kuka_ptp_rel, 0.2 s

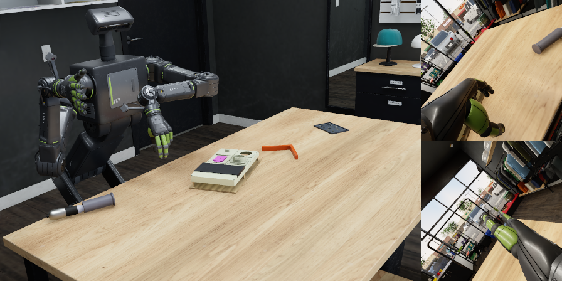R joints 24 37 38 136 52 -81 95, 431 -370 421, 78 62 1, 62 -78 0, 49, tips 69 88 87, 34 146 93, 6 157 97, -23 148 93, -49 124 82. L joints 82 7 -90 113 45 -87 81, 387 -105 107, 2 2 -100, -91 42 -1, 69, tips 15 -4 124, 23 -89 126, 6 -89 125, -10 -40 66, -21 -39 59. Torso joints 340. Base. Camera 1669 -1296 731, -62 72 -32, 77 63 -6

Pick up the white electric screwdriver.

R: PTP_REL {A1 0.05, A2 0.03, A3 -0.09, A4 0.08, A5 -0.07, A6 -0.04, A7 0.10}
R: GRIP(49.5)
L: PTP_REL {A1 0.00, A2 0.09, A3 0.01, A4 0.09, A5 -0.01, A6 0.01, A7 0.01}
L: GRIP(69.7)
SET_base({forward -4.4, left -53.5, turn_left -0.11})
